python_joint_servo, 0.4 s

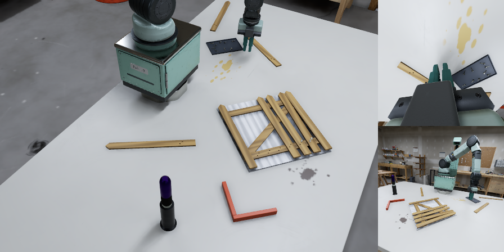R joints -74 50 -17 117 43 20 92, 210 332 71, 0 1 -100, -94 -33 0, 11. Camera 681 -920 958, -36 59 -72, 85 52 0
arm.servo_j([-1.291, 0.867, -0.304, 2.037, 0.750, 0.348, 1.608])
arm.gripper.move(0.011)

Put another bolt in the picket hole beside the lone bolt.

arm.servo_j([-1.543, 0.896, -0.347, 2.013, 0.822, 0.380, 1.877])
